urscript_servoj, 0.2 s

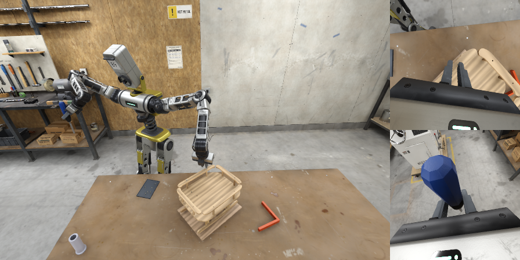R joints 140 46 -123 130 -102 108 -54, 403 -305 438, 43 -67 -60, -84 -54 0, 32. L joints 24 112 -59 88 -68 81 -11, 169 598 224, -36 -12 -93, -22 98 -4, 13. Torso joints 475. Base. Camera 880 1003 944, -72 -47 -51, -52 85 -4
servoj([2.4348, 0.8002, -2.1428, 2.2632, -1.7840, 1.8897, -0.9409]) # right
rq_move(181) # right
servoj([0.4165, 1.9504, -1.0358, 1.5430, -1.1832, 1.4162, -0.1913]) # left
rq_move(225) # left
set_torso([0.475])
set_base([0.000, 0.000, 0.0000])

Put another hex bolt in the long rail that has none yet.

servoj([2.4362, 0.7991, -2.1408, 2.2636, -1.7820, 1.8916, -0.9406]) # right
rq_move(204) # right
servoj([0.4732, 1.9970, -1.1174, 1.6223, -1.0463, 1.3654, -0.2008]) # left
set_base([0.000, 0.000, -0.0004])
